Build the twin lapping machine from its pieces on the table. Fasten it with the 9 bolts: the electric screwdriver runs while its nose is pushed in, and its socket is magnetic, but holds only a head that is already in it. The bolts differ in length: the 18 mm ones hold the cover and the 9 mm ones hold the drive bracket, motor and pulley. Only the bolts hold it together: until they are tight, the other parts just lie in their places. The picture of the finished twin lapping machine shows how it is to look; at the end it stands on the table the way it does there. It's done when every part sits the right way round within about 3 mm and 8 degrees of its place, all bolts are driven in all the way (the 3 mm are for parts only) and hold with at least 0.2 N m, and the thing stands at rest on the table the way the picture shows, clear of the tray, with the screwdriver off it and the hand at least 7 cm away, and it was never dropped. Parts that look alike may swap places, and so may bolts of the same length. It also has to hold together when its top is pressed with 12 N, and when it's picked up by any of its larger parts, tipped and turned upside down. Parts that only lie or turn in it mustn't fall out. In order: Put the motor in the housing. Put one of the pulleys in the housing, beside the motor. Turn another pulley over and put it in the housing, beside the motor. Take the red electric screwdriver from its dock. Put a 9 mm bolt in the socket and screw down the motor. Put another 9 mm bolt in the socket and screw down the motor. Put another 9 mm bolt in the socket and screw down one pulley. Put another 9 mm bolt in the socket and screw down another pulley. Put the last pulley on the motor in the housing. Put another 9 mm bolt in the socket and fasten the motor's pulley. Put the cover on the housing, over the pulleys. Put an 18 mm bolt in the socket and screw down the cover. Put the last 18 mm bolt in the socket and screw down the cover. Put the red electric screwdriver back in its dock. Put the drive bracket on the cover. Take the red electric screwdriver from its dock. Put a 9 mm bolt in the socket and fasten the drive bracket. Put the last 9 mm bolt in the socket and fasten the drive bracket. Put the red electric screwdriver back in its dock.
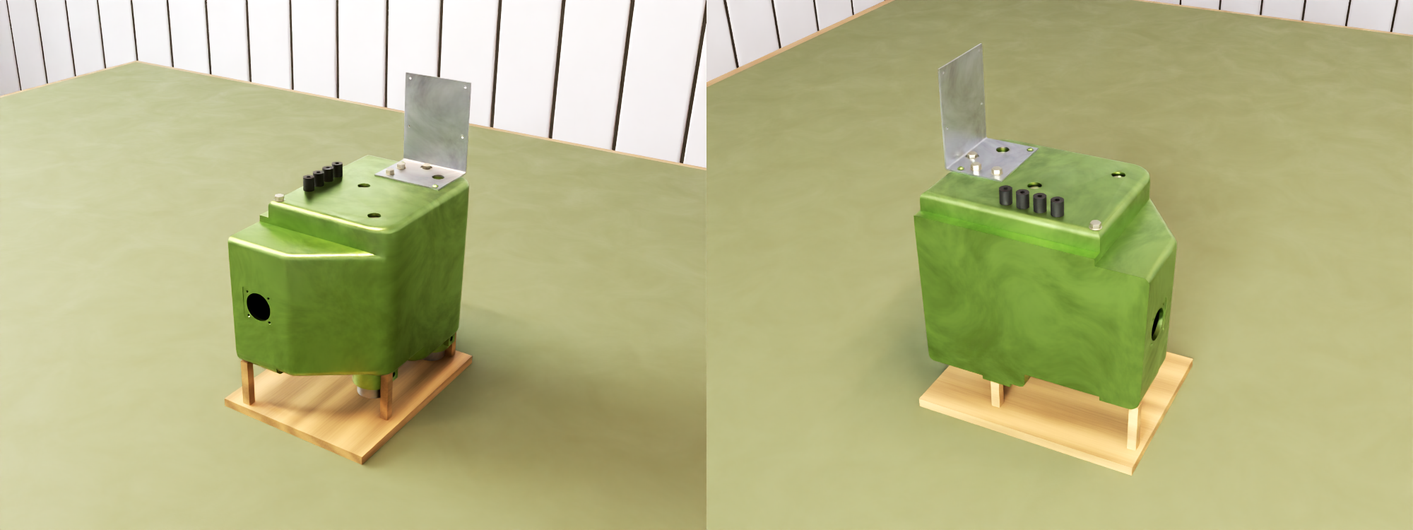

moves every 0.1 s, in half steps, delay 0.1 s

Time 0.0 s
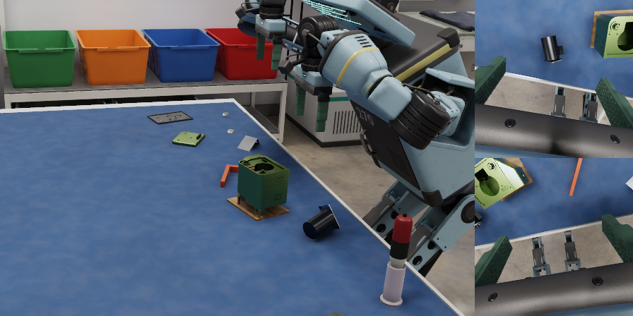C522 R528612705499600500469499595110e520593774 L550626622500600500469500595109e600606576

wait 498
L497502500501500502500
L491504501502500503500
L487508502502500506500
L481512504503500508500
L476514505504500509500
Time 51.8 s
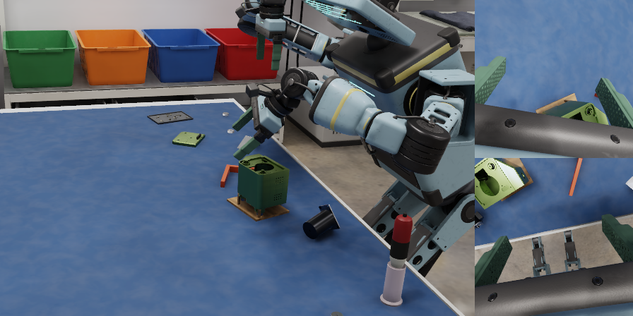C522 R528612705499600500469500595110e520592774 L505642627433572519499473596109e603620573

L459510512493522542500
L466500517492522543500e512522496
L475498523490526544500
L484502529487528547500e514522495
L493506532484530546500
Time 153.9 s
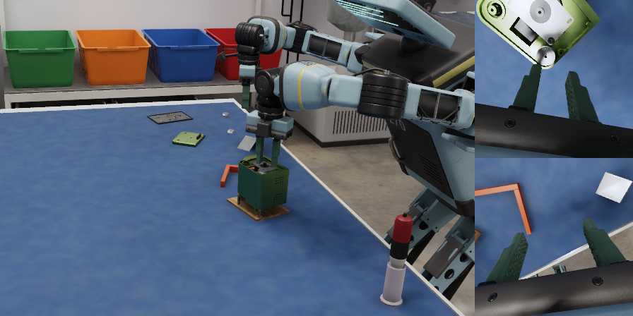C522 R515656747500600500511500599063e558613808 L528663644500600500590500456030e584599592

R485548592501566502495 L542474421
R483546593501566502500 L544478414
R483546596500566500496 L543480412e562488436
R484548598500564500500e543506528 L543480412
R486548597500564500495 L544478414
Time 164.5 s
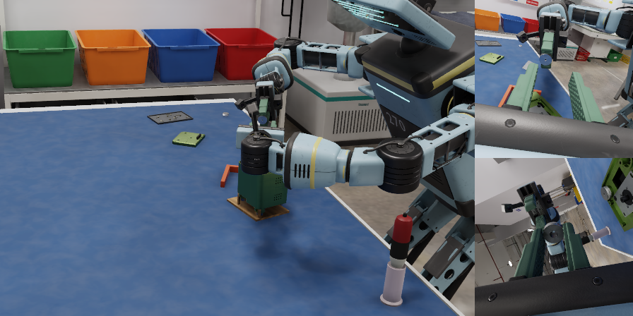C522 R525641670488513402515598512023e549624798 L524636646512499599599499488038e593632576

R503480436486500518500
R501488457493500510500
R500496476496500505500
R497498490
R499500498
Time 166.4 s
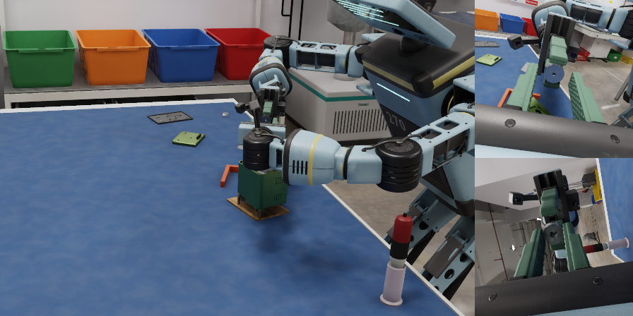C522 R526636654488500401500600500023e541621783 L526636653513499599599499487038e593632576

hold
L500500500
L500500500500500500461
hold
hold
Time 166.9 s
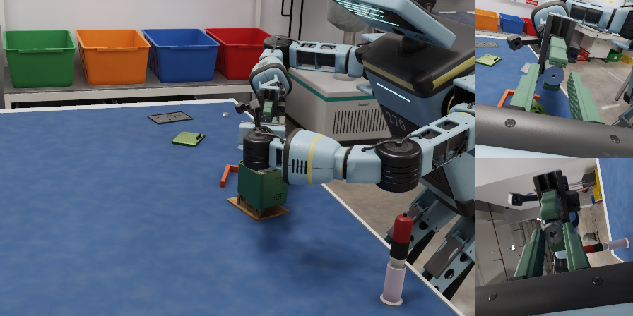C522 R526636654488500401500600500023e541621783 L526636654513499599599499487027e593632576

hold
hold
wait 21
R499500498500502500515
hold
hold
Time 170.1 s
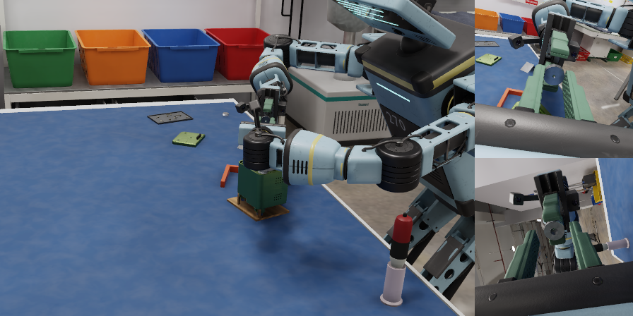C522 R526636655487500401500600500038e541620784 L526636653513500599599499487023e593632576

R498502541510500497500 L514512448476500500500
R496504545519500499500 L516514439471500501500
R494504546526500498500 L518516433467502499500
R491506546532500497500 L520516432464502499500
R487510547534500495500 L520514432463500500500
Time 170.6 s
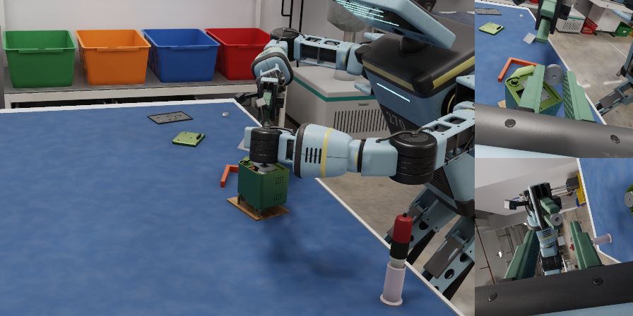C522 R525636666488514402501599514038e547614795 L529640638513523596599496488023e598624569

R488512548534500495500 L520514432464500501500
R486510549536500496500 L520516432464500501500
R486508549536500496500 L521516433463500500500e524458482
R488508548536500496500e517466510 L521516433463500500500
R492508550536500496500 L520514432463498500500e523468488
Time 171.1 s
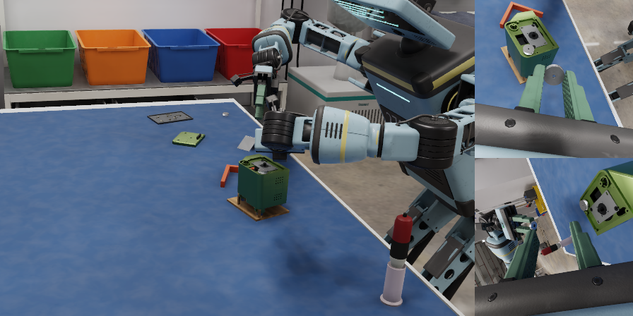C522 R522639680489546412505589546038e553601800 L535644619512555583599493490023e605613563

R491504549535500497500e508478504 L517510431464498501500
R487516551535500494500 L519524430464498499500
R486508552536500496500e503502500 L516516429464500501500
R487504554536500496500 L519512430464500501500e521470492
R490506554536500496500e496496495 L520514429464498501500
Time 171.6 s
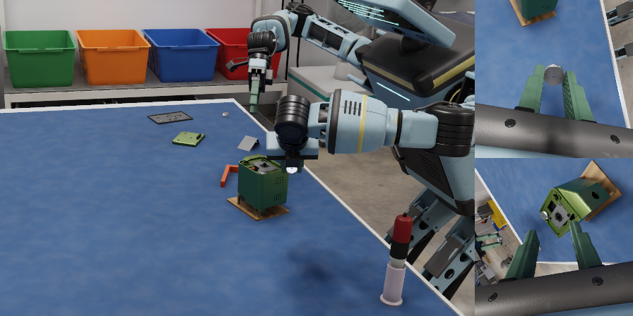C522 R519641694491573433509568573038e556597802 L539649599510580560599491494023e611606560

R489504553535500497500 L517510428462498502500
R488512555536500496500e492502489 L520518429463498500500
R486498552535498497500 L515504428465498503500
R488502555536500496500 L519508427464498501500e523478494
R488500555536500496500e493486483 L520508429464498501500
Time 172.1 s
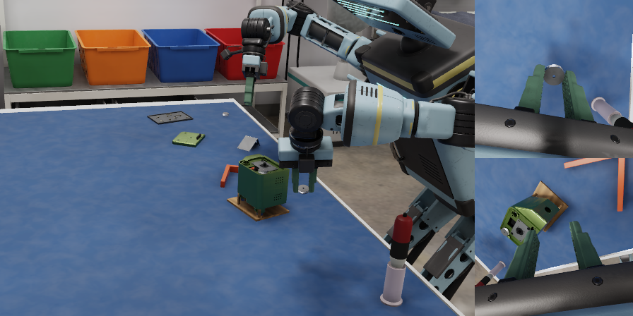C522 R515643710495592461511540591038e555595800 L545652579508595529600492499023e618600557

R488500555536500496500 L519508430464496504500
R487502554534500495500e487502482 L520510429462496502500
R487500544529500496500 L519506427464498501500
R491504536525500497500 L519508430467498502500
R495500524517500500500 L517506438471498504500e521492495
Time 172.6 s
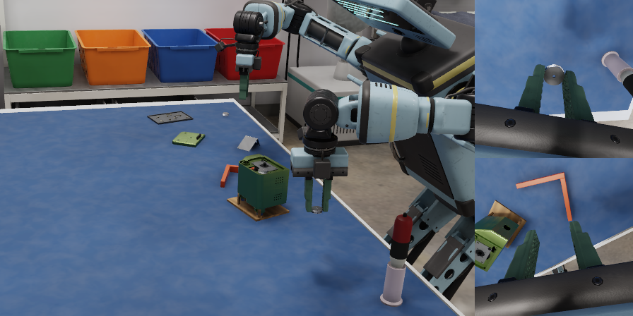C522 R512643724499600492512508599038e552593795 L550654559505600495600495505023e624597555

R498500514510500500500 L514504451475498503500
L510502466481498501500
L505500479488500501500
hold
hold
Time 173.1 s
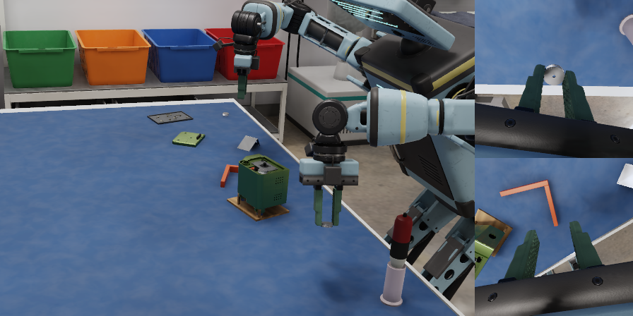C522 R511643728499600501512500599038e552592794 L553655547503597475600499507023e628596554

R500500500
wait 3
B500499500
B500497500
L500500500 B500494500
B500491500
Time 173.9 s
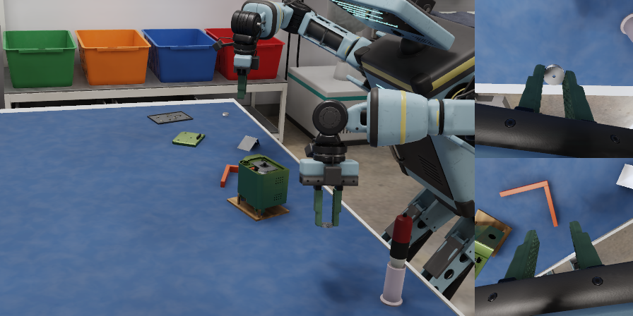C522 R511643729499600501512499599038e551592794 L553655548503597475600499507023e628596554

B500488500
B500485500
B500483500
B500481500
B500479500
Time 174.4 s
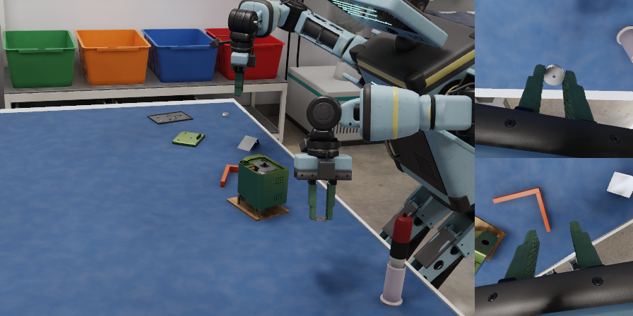C522 R509643735499600501512500599038e549592801 L551655554503597475600499507023e626596561

B500477500
B500475500
B500472500
B500470500
B500469500
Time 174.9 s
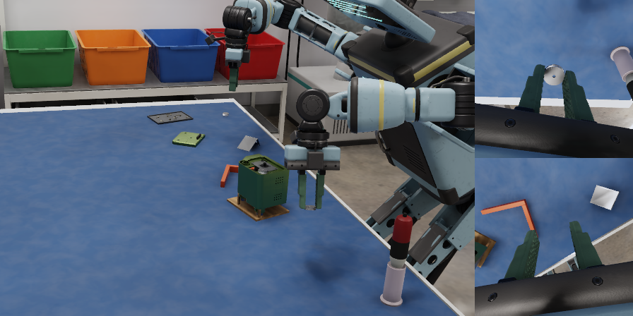C522 R504643749499600501512499599038e545592814 L546655568503597475600499507023e622596574

B500468500
B500466500
B500465500
B500464500
B500463500
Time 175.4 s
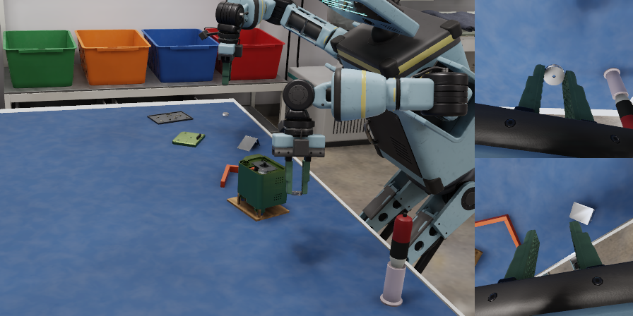C522 R499643767499600501512500599038e540592831 L540655586503597475600499507023e616596591

B499462500
B499461500
B500461500
B500461500
B500461500
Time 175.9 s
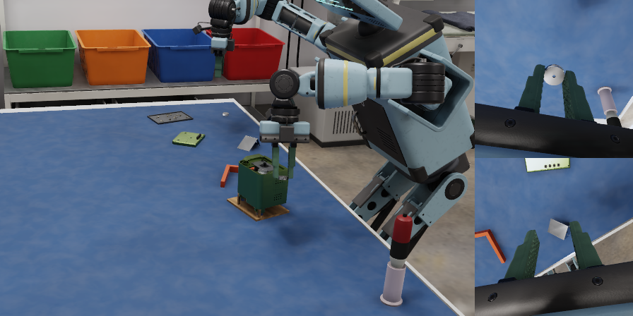C522 R492643788499600501512500599038e533592852 L534655607503597474600499507023e610596612

B500461500
B500462500
B500462500
B500463500
B500464500
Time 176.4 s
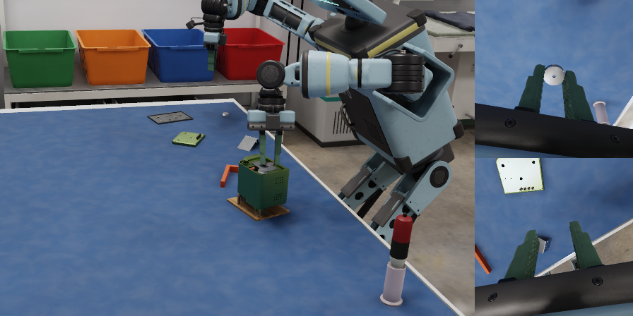C522 R486643808499600501512500599038e527592872 L527655627503597475600499507023e603596632

B500465500
B500466500
B500467500
B500469500
B500471500
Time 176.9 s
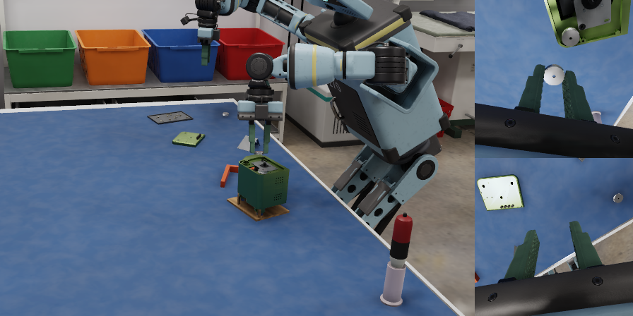C522 R480643826499600501512500599038e521592891 L521655645503597474600499507023e597596651

B500473500
B500474500
B500476500
B500479500
B500482500
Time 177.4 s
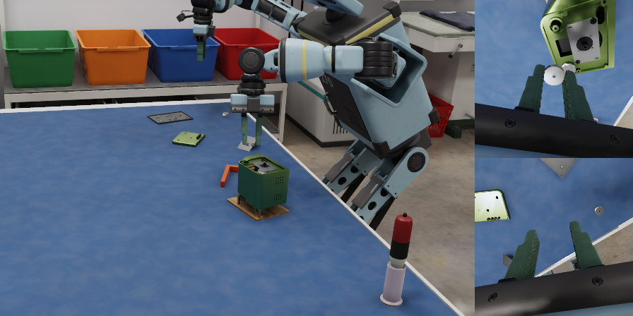C522 R476643839499600500512500599038e516592905 L517655658503597474600499507023e593596665

B500484500
B500486500
B500488500
B500491500
B500494500
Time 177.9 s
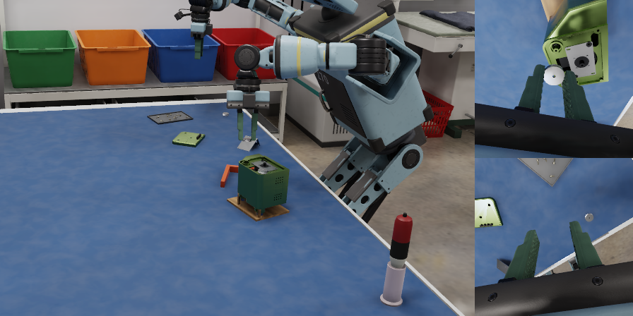C522 R473643848499600500512500599038e513592913 L515655667503597474600499507023e590596673

hold
hold
hold
hold
hold
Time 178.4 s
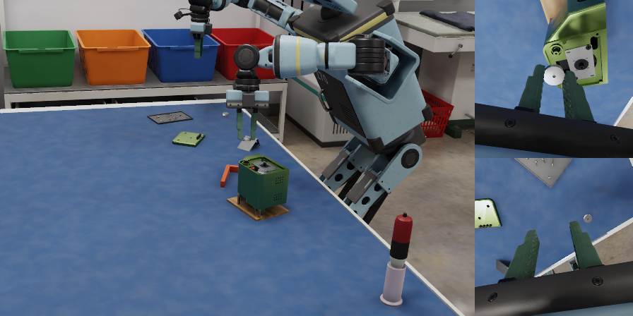C522 R473643848499600501512500599038e513592915 L514655667503597475600499507023e590596674

hold
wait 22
L500502500
L502510499
L503522498e503518493
L504534495
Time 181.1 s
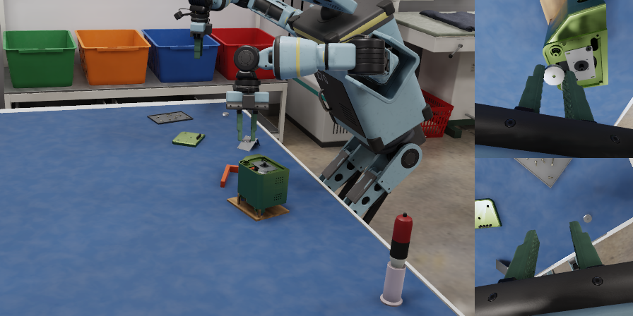C522 R473643849499600501512500599038e513592915 L515657667503597474600499507023e590597674

L503542493
L503538493
L502524496
L502512499
hold
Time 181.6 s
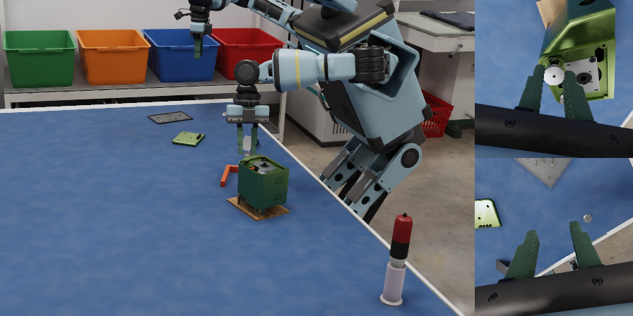C522 R472643849499600501512500599038e513592915 L515666666503597475600498507023e590601673

hold
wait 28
L500502500
L498504501
L498508501
L500508500
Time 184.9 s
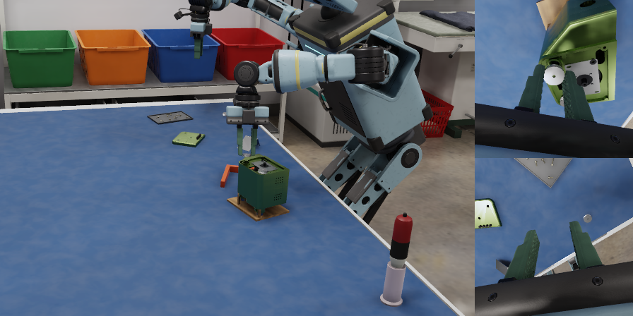C522 R473643849499600501512500599038e513592915 L515666666503597475600499507023e590602673

L500508500
L500506500
L500506500
L500506500
L500506500
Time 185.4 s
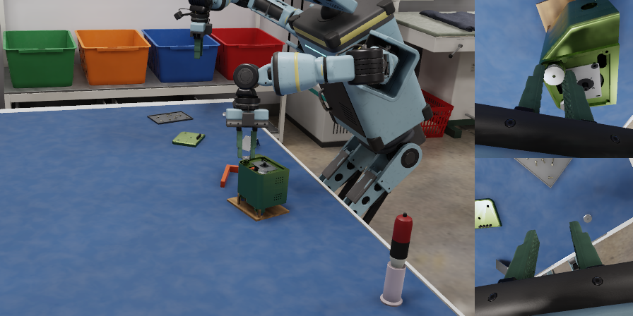C522 R472643849499600501512500599038e513592915 L515668666503597475600499507023e590603673

L500504500
L500500500
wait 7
L499500498
hold
L500502497
L499502496
hold
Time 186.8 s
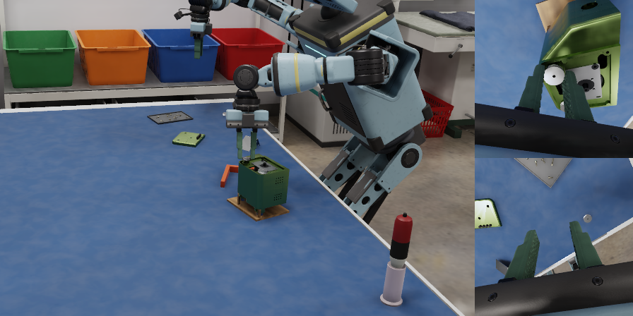C522 R473643849499600501512500599038e513592915 L515669666503597475600499507023e589603673

L500502493
hold
L500502493
L500504493506500501500
L500504493514500502500
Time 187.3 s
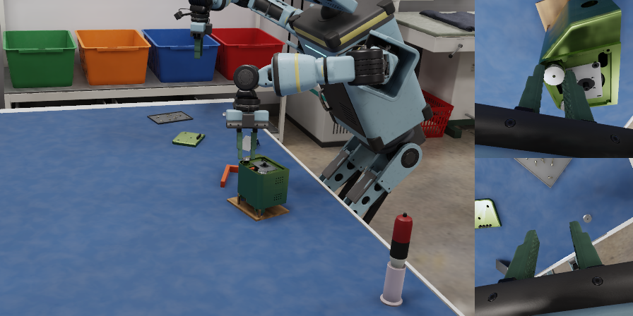C522 R473643849499600500512500599038e513592915 L515669665503597475600498506023e590603673

L500504493520500503500
L501504494521500502500
L501504494518500502500
L500504497516500501500
L500504497516500501500
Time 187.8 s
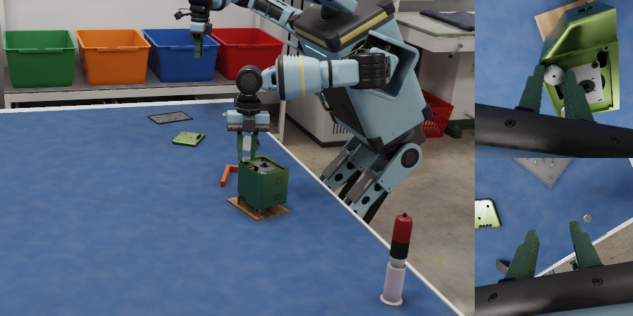C522 R473643849499600501512500599038e513592915 L515669665502600491600499506023e591605672

L500506500513500501500
L501506502507498500500
hold
hold
hold
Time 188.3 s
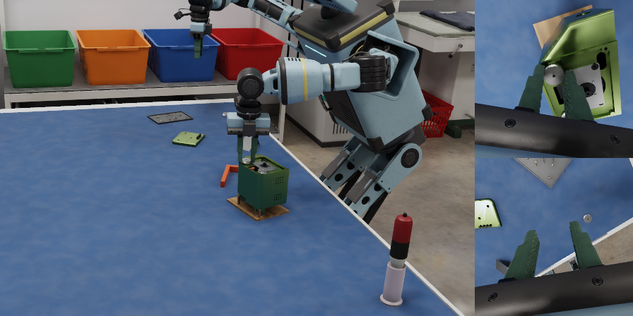C522 R472643849499600501512500599038e513592915 L515670665501600502600499506023e591607671

hold
hold
L501502502
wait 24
L501500502502500499514
L501500502502500499507
L500500500
hold
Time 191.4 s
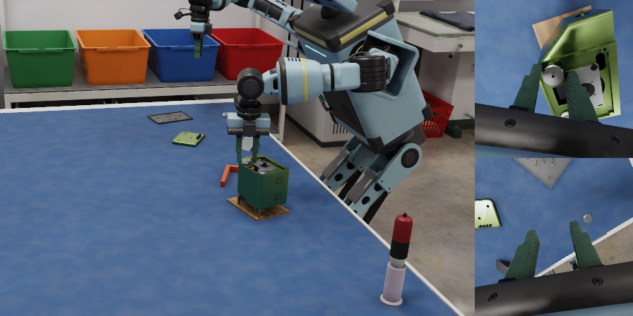C522 R473643849499600501512500599038e513592915 L515670665502600503600498506030e591607671

hold
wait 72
L500496500
L500488500
L503478498500498500500
L509468491500494500500
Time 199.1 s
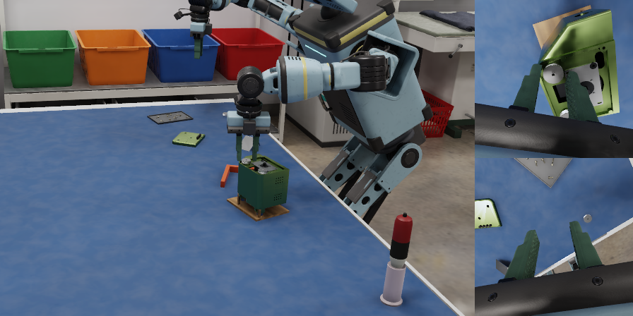C522 R472643849499600501512500599038e513592915 L515668665502600503600498507030e591607672

L522462479500484500500
L536462464500470500506
L553466450499458498500
L567472439499448498503
L574476432497440500500e562500490
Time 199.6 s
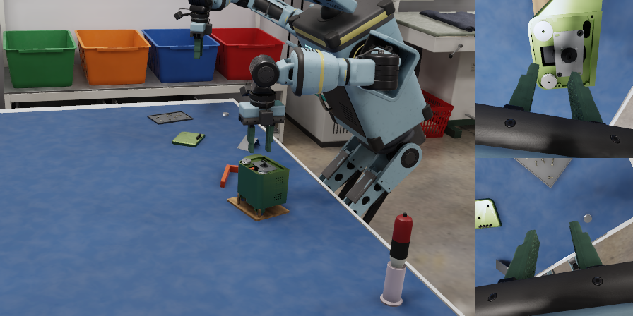C522 R472643849499600501512500599038e513592915 L525659656501600503594498533039e599605670

L576476428497438500504
L576476428499438498500
L576476428499440498503
L573476427499440498500
L571474427497438500503
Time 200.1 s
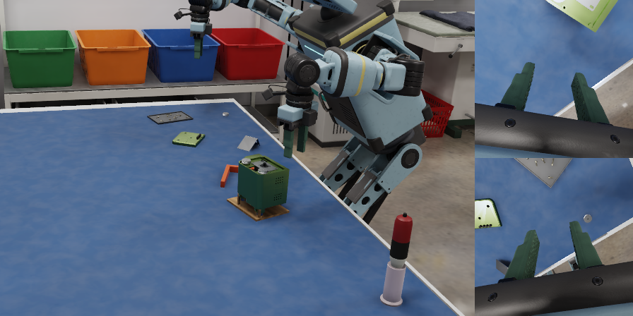C522 R472643849499600500512500599038e513593915 L546652636500600502560498580046e615607668

L572476429497438500500
L575476429499440498504
L576476428499440498500
L576476428497440500500
L569480435497444500500
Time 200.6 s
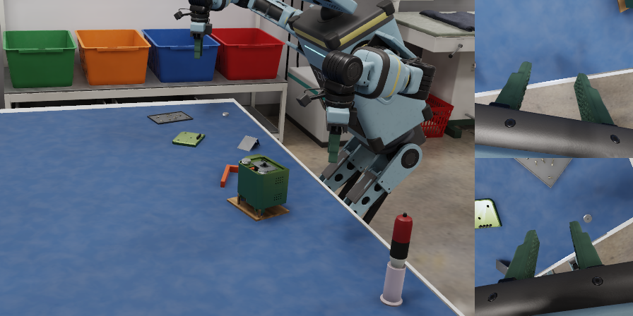C522 R472643849499600501512500599038e513593915 L567645615499600501504499600053e621608667

L558482443497452500503
L540486456497464500500
L525492472499478498500
L511496487499490498500
L502498496
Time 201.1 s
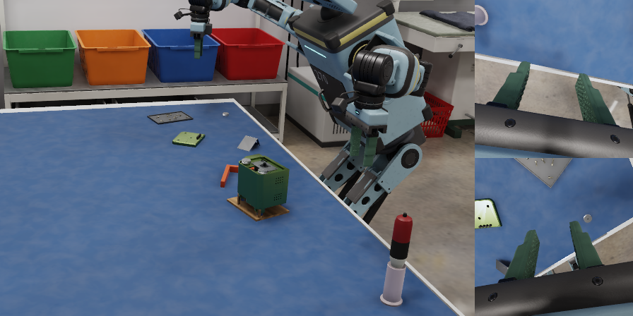C522 R472643849499600501512500599038e513593915 L579641603499600500469500595056e618606668

hold
L500500500500500500500
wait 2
B500504500
B500509500
B500514500
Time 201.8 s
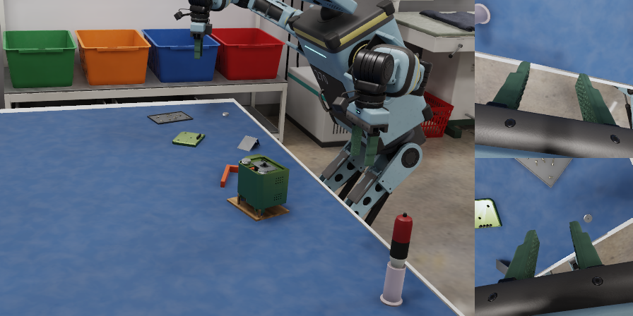C522 R473643848499600500512500599038e513593914 L580641603500600499469500595056e618606667

B500519500
B500524500
B500528500
B500531500
B500533500
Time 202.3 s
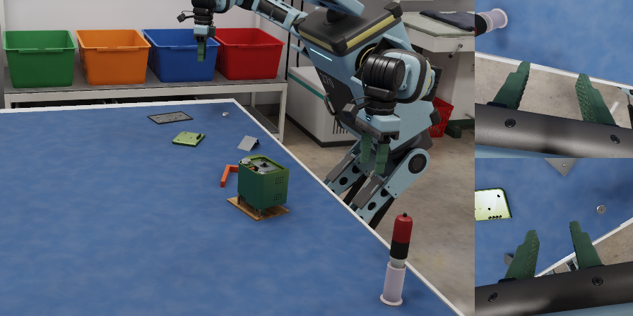C522 R477643836499600500512500599038e517593903 L584641590500600499469500595056e622606656

B500535500
B500535500
B500535500
B500534500
B500533500
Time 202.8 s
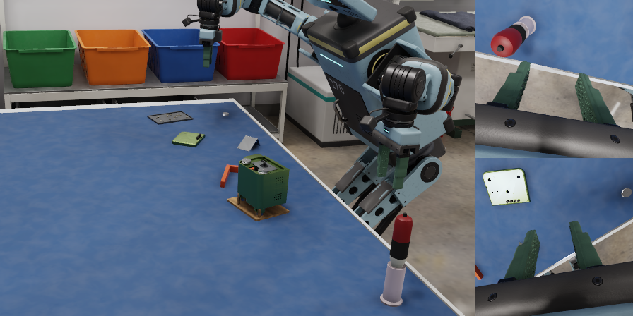C522 R483643817499600501512500599038e522593885 L590641572499600500469500595056e628606638

B500530500
B500527500
B500523500
B500518500
B500513500
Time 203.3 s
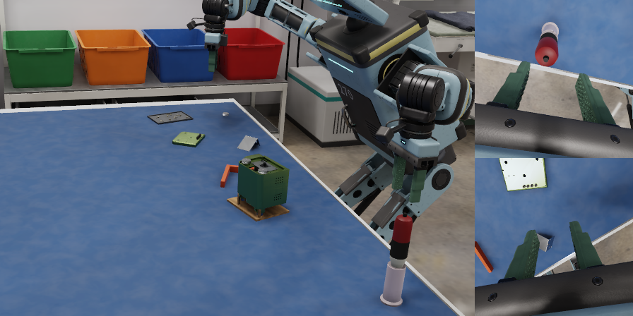C522 R487643802499600501512499599038e527593870 L594642557499600500469500595056e633606623

B500508500
hold
hold
hold
hold
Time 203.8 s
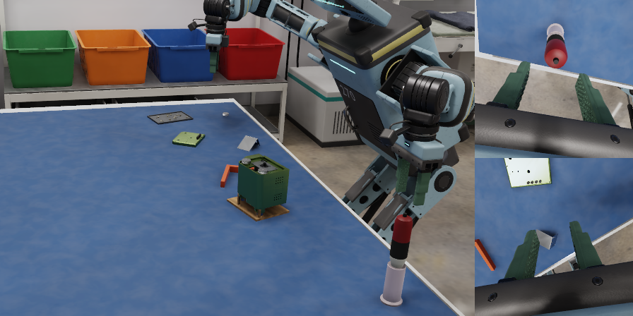C522 R488643800499600501512500599038e529593866 L595641555500600500469500595056e634606619

hold
hold
hold
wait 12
L500502500
L500508500
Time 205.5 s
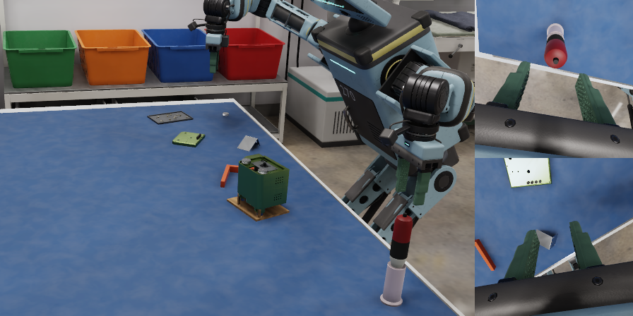C522 R488643800499600501512500599038e529593866 L595641555500600500469500595056e634606619

L500516500
L500528500
L500540503
L500552503
L498558501
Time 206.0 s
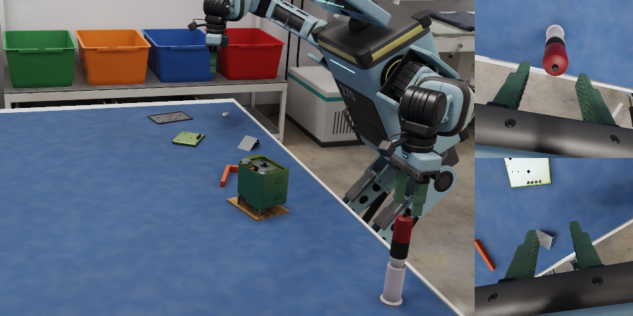C522 R488643800499600501512500599038e529593866 L595649555500600500469500595056e636609619

L498558501
L498552501
L500546500
L500542500
L500536500
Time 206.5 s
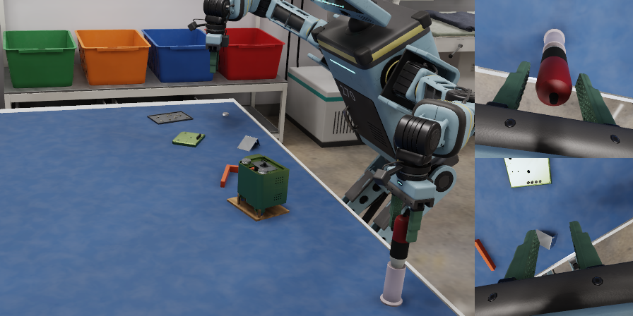C522 R488643800499600501512500599038e529593866 L595664555500600500469500595056e639614618

L500528500
L500520500
L500512500
L499506498
L500504500
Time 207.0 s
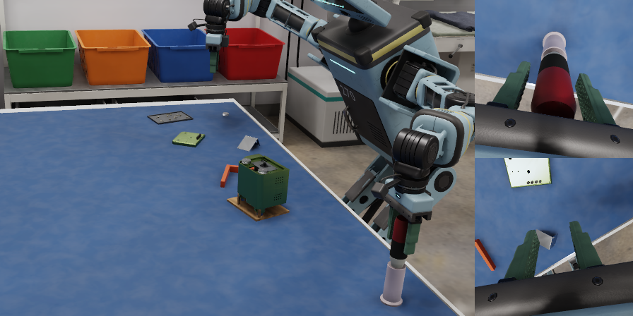C522 R488643800499600501512500599038e529593866 L595670555500600500469500595056e640616618

hold
hold
L500500500500500500460
L500500500500500500460
L500500500500500500460
